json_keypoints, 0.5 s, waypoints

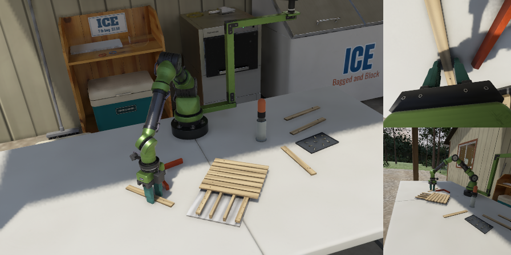R 419 -248 772, -1 0 -100, -64 77 0, 35. Camera 1477 -346 1622, -85 20 -49, 27 96 -8
{"arm": {"points": [420.0, -248.0, 892.1, 436.8, -269.4, 772.1, 401.9, -227.1, 772.2]}}

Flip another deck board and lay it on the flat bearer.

{"arm": {"points": [419.8, -247.9, 896.1, 435.8, -268.3, 776.1, 402.8, -228.2, 776.1]}}
